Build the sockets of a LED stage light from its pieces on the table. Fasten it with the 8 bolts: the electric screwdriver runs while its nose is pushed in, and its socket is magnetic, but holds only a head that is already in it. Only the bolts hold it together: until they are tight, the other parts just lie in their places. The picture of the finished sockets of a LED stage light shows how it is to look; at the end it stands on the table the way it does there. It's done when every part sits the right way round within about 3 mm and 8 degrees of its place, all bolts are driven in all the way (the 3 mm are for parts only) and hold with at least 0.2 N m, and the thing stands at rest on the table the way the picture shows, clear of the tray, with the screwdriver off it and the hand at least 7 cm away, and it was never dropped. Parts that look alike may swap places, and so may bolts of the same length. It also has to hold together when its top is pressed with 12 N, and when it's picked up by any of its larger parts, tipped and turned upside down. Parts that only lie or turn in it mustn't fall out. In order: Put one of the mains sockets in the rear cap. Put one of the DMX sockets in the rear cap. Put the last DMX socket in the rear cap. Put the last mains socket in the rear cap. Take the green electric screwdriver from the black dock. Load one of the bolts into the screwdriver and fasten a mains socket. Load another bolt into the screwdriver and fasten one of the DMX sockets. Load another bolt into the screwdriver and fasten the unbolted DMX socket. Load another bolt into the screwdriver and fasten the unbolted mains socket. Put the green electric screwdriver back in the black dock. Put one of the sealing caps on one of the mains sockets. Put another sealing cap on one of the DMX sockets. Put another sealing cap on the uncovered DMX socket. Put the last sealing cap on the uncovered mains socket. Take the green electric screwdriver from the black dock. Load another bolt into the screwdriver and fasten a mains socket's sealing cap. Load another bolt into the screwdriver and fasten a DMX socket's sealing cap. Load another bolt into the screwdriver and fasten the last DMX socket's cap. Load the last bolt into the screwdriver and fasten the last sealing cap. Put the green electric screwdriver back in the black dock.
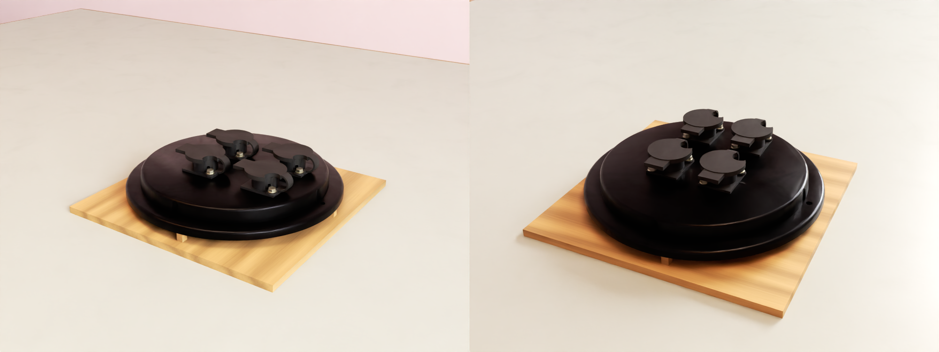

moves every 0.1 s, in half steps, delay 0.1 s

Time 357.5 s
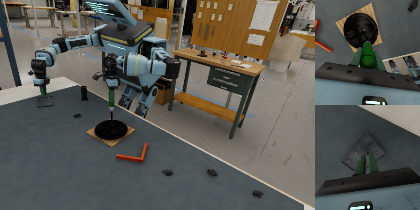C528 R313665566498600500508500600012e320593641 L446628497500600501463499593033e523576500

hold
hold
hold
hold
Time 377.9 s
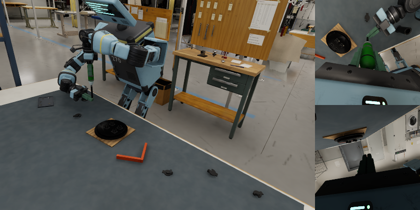C528 R409649531590522462539500592001e343630628 L409605531500600502490498600033e478564500

L502502504500542500500
L500502506499542499500
L499500504500542500500
L497502503500542500500e496500502
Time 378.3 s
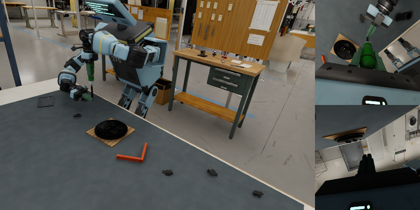C528 R409649531590522462539500592001e343630628 L409605531500600501523499597033e477566500

L494502500501542499500
L494502497501542499500
L497502497501542501500
R501496501 L501502499500540503500
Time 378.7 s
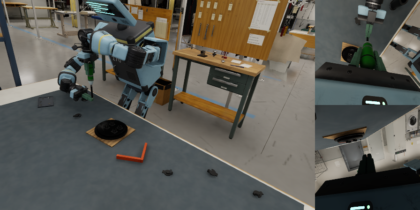C528 R409649531590522462540499592001e343630628 L408605531501600501553498585033e476566501

L504502501499540501500
L503502503500528500500
R500496500
hold
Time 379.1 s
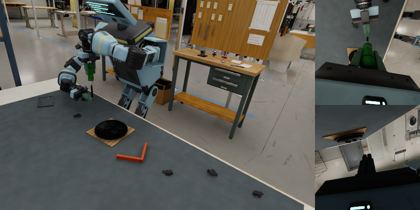C528 R409649532590522462539499592001e343630628 L408605531501600501569498573033e476567500

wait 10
L500502500500498500500
R499498499 L501502501500482500500
R497502500 L503502500500456500500e506492500
L503502500500442500500
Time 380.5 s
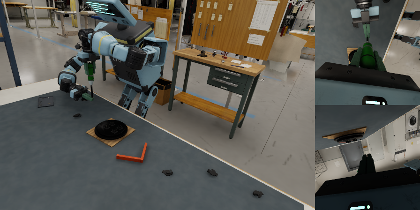C528 R409649531590522462539500592001e344630628 L408605531501600501561499579033e477567500

R500500500 L503502500501440499500
L501502501501440499500
L500500500500440500500
L500500500500442500500e503488500
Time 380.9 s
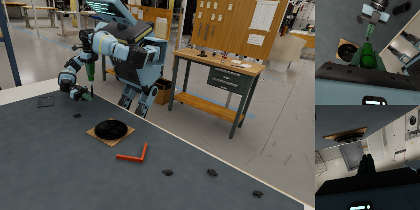C528 R409649531590521462539500592001e344630628 L409605531501600501520499598033e478566500

L500500500500442500500
R500498500 L501500501500442500500
L501496501500442500500
L500500500500458500500
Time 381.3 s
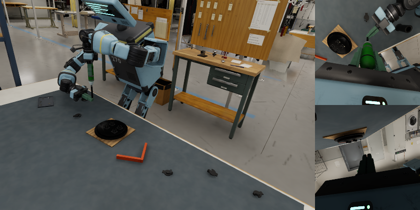C528 R409649531590522462539500592001e343630628 L409605531500600501475499597033e478564500

hold
hold
L500500500500500500500
hold
hold
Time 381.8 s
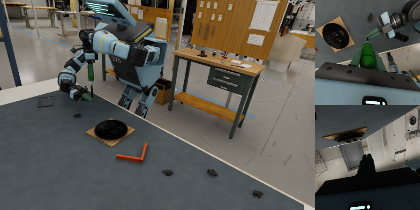C528 R409649531590521462539500592001e343630628 L409605531500600501463499593033e478564500

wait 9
L500500500500504500500
R501498501 L499500499500520500500
L499500499500536500500
L500500500500540500500
L503500500499542501500e503500500
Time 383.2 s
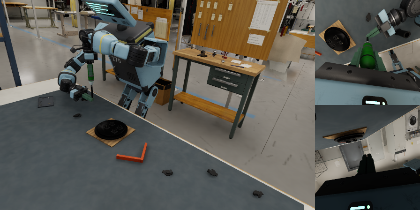C528 R409649531590522462540500592001e343630628 L409605531501600501481499598033e478565500

L504500501499542501500
L503500503500542500500
R501502501 L499502504500542500500
L496498504500542500500
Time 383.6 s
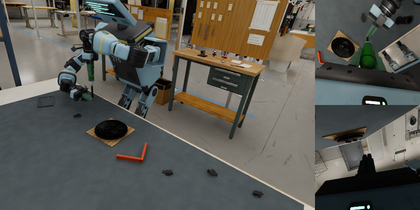C528 R409649531590521462539500592001e344630628 L409606531501600501513499599033e478566500

L494496503500542500500
L494496500501542501500
L497498497501542501500e500500500
R500502500 L498498496501540501500
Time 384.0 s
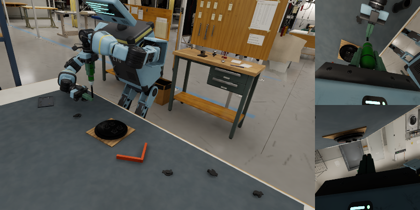C528 R409649531590521461539500592001e344630628 L408606531502600500544499590033e476566500

R500500500 L500498497501540501500
L501498501501538501500
R499500501 L501498501499522501500
hold
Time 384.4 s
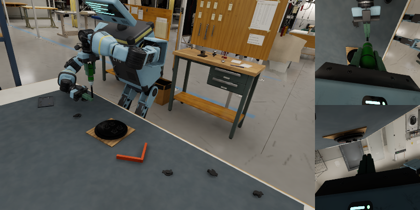C528 R409649531590521462539499592001e343630628 L408606531501600501568498574033e477567500

L500498500500500500500
hold
hold
hold
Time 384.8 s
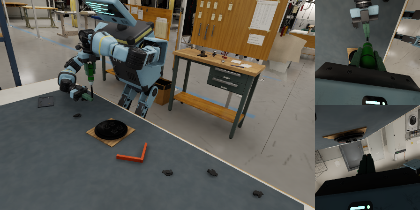C528 R408649531590521462539500592001e343630628 L408606531501600501568499573033e477567500

hold
hold
hold
hold
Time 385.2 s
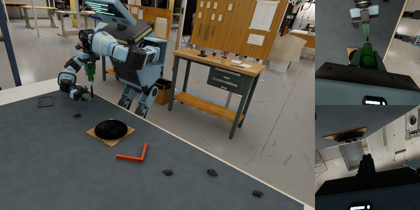C528 R408649531590521462539500592001e343630628 L408606531501600501568499573033e477567500

hold
hold
hold
R500498500 L501498501500484500500
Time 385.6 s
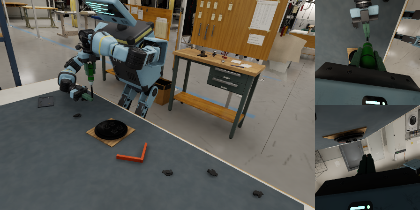C528 R408649531590521462539500592001e343630628 L408606531501600501568499573033e477567500

R501496499 L501498501500460500500
R501494499 L501498501500446500500e503490500
L501498501501442499500
L501500501500442500500
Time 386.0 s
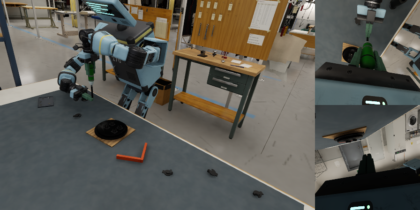C528 R409648531590522462539499592001e343630628 L409606531501600501537499593033e477566500

L500500500500442500500
R499498501 L500502500503440500500
R500498500 L501500501501440501500e506490500
R500498500e503498500 L501500501500442500500
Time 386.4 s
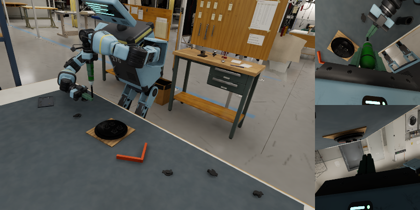C528 R408648531590522462539499592001e343631628 L409605531500600501493499600033e478564500

L500500503500442500500
L500500503500456500500
hold
L500500500
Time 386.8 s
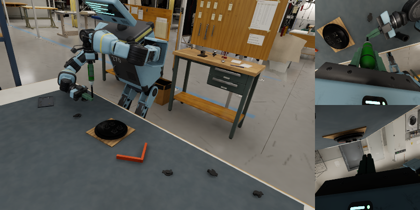C528 R409648532590521462539499592001e343630628 L409606532500600500463500593033e478563501

hold
L500500500
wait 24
R500500500500500500514
hold
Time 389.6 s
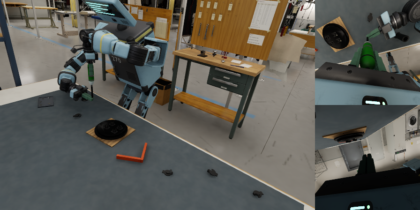C528 R409648531590522462539500592002e343630628 L409605531500600501464499593033e478563500

hold
L500496500500498500500
R499500501
R494500503
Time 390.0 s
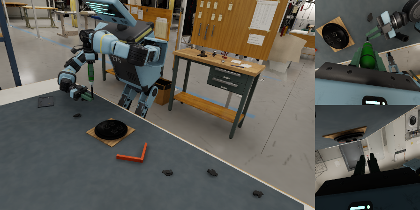C528 R408648531590522462539500592015e343630628 L409606532500600501463499593033e478563500

R489498506
R476496511 L501496499
R463496517494498503496 L504496496
R449494524486496512500 L511496488
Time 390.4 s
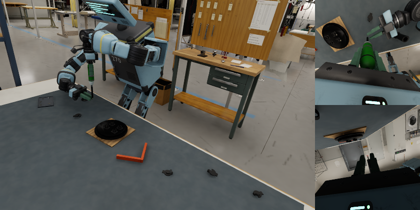C528 R404647533590522462539500592013e341629631 L409605531500600501463499593033e479563500

R443494527478492521500 L520496478
R439498528466486531500 L531498463
R439506531455480540500 L539500452
R439510531446474548500e473474524 L550504443
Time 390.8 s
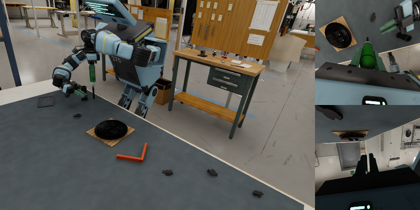C528 R392647539588531463529527592011e335625637 L414605525500600501463499593033e487564498

R440512530441468552500 L557506438
R440512527442462555500 L561508434
R440514527443458554500 L561510431
R436512528444454552500 L560510428
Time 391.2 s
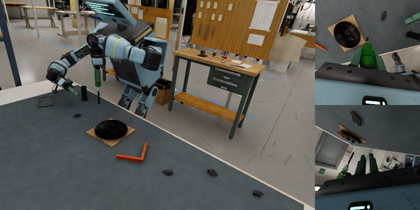C528 R378650546581549467488568572011e331620641 L427607511500600501463499593033e503568497

R436512531447450552500 L559510427e565508506
R438512530450446549500 L560510428
R440512530453442549500e483472509 L559510429
R438510530454438547500 L556516432
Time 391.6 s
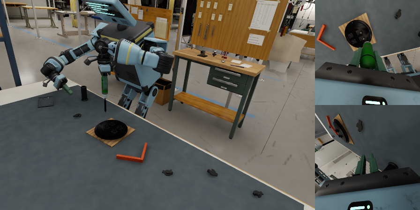C528 R364652552570566474439575527011e327615644 L440610495500600501463499593033e517570499

R438510533458434546500 L551520438
R439510531461432543500 L540524450
R440508530465430541500 L530526465
R438512530469428540500 L518526481
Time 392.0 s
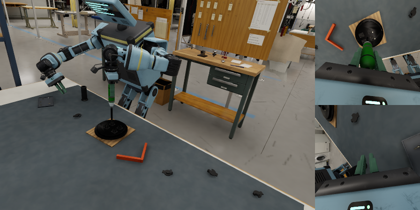C528 R351654559556581482419549468011e325611646 L450615482500600501463499593033e524573501

R436514528471424538500 L510524492
R433514531473422535500e489476506 L504518498
R433510531477422534500 L501510499
R436510528482420532500
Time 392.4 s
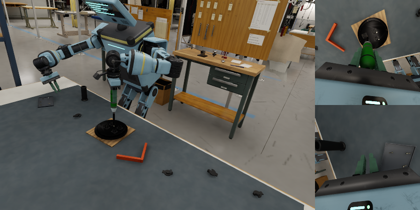C528 R336657566539592491443516419011e323606648 L452620480500600501463499593033e526575501

R440512524487422529500
R447514522491430524500
R459518522494442519500
R470520518498458511500
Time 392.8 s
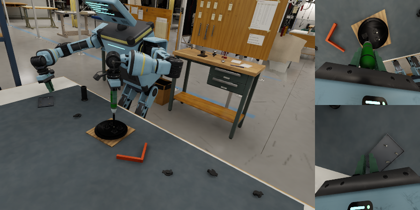C528 R324660571523597500494501400011e322604648 L452621480500600501463499593033e526575501

R479518511499474507500
R490518505500486506500
R499514501
R500506500
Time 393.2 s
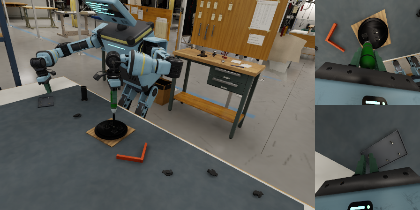C528 R320664573518598503512501401011e322605648 L452621480500600501463499593033e526575501

hold
hold
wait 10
L500502500
L500504500
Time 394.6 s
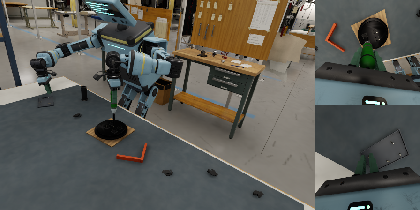C528 R320664573517598503512501401011e322605648 L452621480500600501463499593033e526575501

L500504500
L500502500
L500504500
L500504500
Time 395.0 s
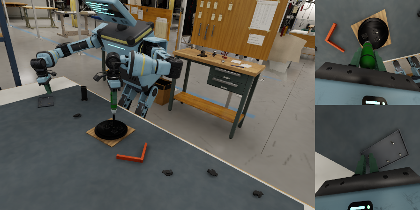C528 R320664573517598503512501401011e322605648 L452622480500600501463499593033e526575501

L500504500
L500502500
L500504500
L500504500
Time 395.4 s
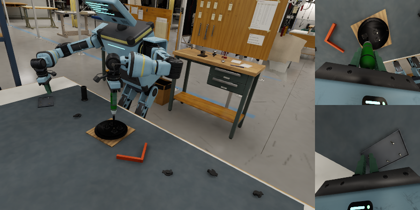C528 R320664573517598503512501401011e322605648 L452623480500600501463499593033e526576501

L500504500
L500504500
L501504499
L501504499
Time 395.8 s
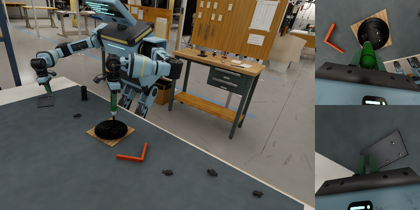C528 R320664573517598503512501401011e322605648 L452625480500600501463499593033e526576501

L500504500
L500502500
L500502500
L500504500
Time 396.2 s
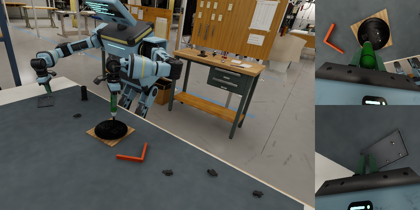C528 R320664573517598503512501401011e322605648 L452626480500600501463499593033e526577501

L501504501
L500498500
hold
hold
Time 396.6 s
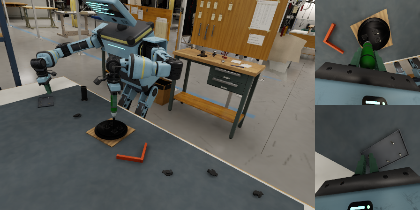C528 R320665573517598503512501401011e322605648 L452626480500600501463499593033e526577501

hold
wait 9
L499498501
L496498504
L496498504
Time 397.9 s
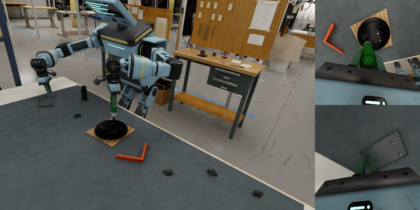C528 R320664573517598503512501401011e322605648 L452626480500600501463499593033e526577501

hold
L499500499
L501500493
L500500492
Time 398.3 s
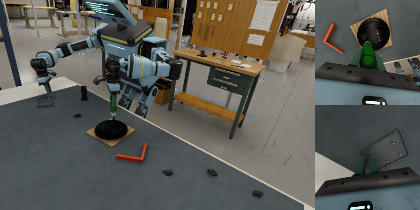C528 R320664573517598503512501401011e322605648 L452626480501600501463499593033e525577501

hold
L500500500
L504500504
L507500504
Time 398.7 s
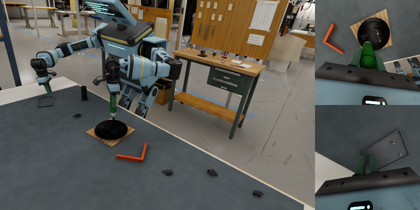C528 R320665573517598503512501401011e322605648 L452626479500600502463499593033e526577501

hold
L500500500
L497500500
L494500500
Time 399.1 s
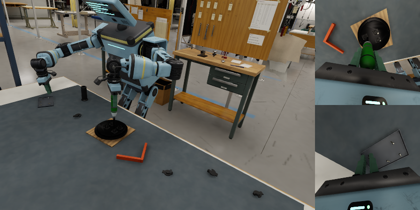C528 R320664573517598503512501401011e322605648 L453626480500600501463499593033e526577501

hold
hold
hold
L500500500
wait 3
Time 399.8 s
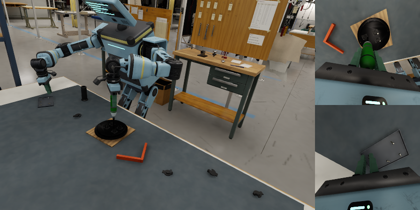C528 R320664573517598503512501401011e322605648 L452626480500600501463499593033e526577501

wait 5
L504500501
L509500502
L509500502
L504500501
L497500500
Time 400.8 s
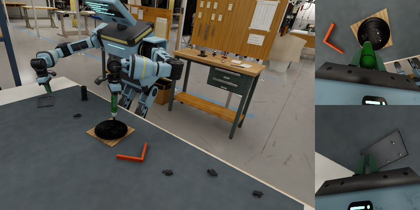C528 R320664573517598503512501401011e322605648 L453626480499600501463499593033e528577502

L492500500
L492500500
hold
L500500497
